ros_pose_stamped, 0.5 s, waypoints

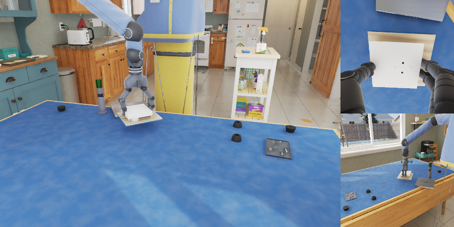R 724 35 98, 1 -1 -100, -65 76 -1, 103, tips 0 -62 177, 15 63 179, -15 64 179. Base. Camera 1736 484 522, -89 -25 -38, -27 96 0
pose: {position: {x: 0.7239, y: 0.0349, z: 0.0978}, orientation: {x: -0.349, y: 0.937, z: -0.005, w: 0.002}}
gripper: {position: 0.1035}
thumb: {thumb_x: 0.0000, thumb_y: -0.0622, thumb_z: 0.1773}
index: {index_x: 0.0152, index_y: 0.0635, index_z: 0.1790}
middle: {middle_x: -0.0152, middle_y: 0.0639, middle_z: 0.1790}
base: {forward: 0.0000, left: 0.0000, turn_left: 0.000}

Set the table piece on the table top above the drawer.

pose: {position: {x: 0.7241, y: 0.0350, z: 0.0991}, orientation: {x: -0.349, y: 0.937, z: -0.005, w: 0.002}}
gripper: {position: 0.0888}
thumb: {thumb_x: 0.0000, thumb_y: -0.0310, thumb_z: 0.1738}
index: {index_x: 0.0152, index_y: 0.0391, index_z: 0.1780}
middle: {middle_x: -0.0152, middle_y: 0.0385, middle_z: 0.1780}
base: {forward: -0.0203, left: -0.0881, turn_left: 0.001}
